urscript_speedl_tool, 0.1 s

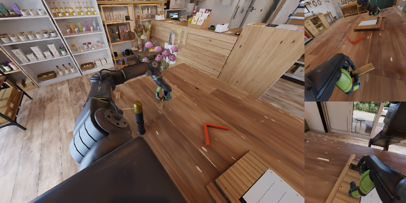R 445 467 -114, 23 88 -41, -88 1 -47, 32, tips 15 15 109, 16 79 109, 6 43 74, -10 41 66, -21 40 59. L 68 460 472, -12 93 -34, -94 0 35, 9, tips 18 -30 107, 18 -62 109, 6 -45 63, -10 -43 56, -22 -42 51. Base. Head 55 45. Camera 536, 0 70 71, 100 0 0

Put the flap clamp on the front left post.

speedl(in_tool([0.000, 0.000, 0.000, 0.00, 0.00, 0.00]), a=5) # right
rq_move(171) # right
set_thumb([0.000, 0.000, 0.000]) # right
set_index([0.000, 0.000, 0.000]) # right
set_middle([0.000, 0.000, 0.000]) # right
set_ring([0.000, 0.000, 0.000]) # right
set_little([0.000, 0.000, 0.000]) # right
speedl(in_tool([0.033, -0.023, -0.017, -0.05, 0.23, -0.10]), a=5) # left
rq_move(255) # left
set_thumb([0.000, 0.000, 0.000]) # left
set_index([0.000, 0.000, 0.000]) # left
set_middle([0.000, 0.000, 0.000]) # left
set_ring([0.000, 0.000, 0.000]) # left
set_little([0.000, 0.000, 0.000]) # left
set_base([0.000, 0.000, 0.00])
set_head([0.00, 0.00])
